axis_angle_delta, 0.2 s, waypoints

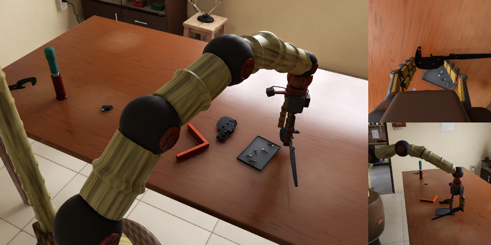R 785 174 67, 0 0 -100, -65 -76 0, 84. Base. Camera -15 -418 901, 41 64 -65, 84 -54 0

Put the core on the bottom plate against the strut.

position: -2.3 4.6 0.0; rotation: -0.02 0.02 -1.00 4.0; gripper: 7.5
base: 0.0 -0.1 0.0
